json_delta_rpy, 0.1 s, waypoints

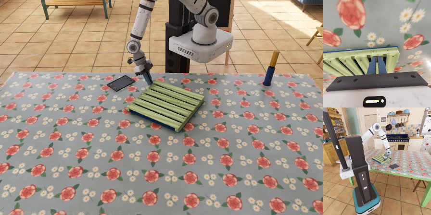R 35 -459 816, 43 9 -90, -21 98 0, 6. Base. Camera 957 -1316 1672, -54 55 -64, 72 69 0

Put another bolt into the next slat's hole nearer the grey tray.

{"arm": {"position": {"x": 0.3, "y": -0.3, "z": -3.7}, "rotation": {"roll": -0.4, "pitch": 0.4, "yaw": 0.5}, "grip": 0.00}, "base": {"forward": 0.2, "left": -0.2, "turn_left": 0.1}}
